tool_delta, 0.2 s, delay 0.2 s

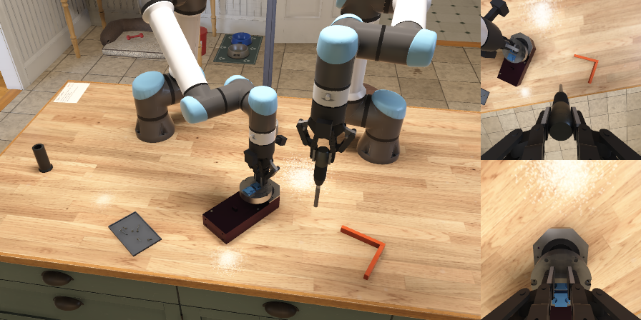R 54 911 1023, 0 100 0, 68 0 -74, 17. L 187 660 824, 0 100 0, 94 0 -34, 30. Camera 1025, -1 64 77, 100 1 0

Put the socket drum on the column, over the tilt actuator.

R507500499500500500483 L500500499500500500470
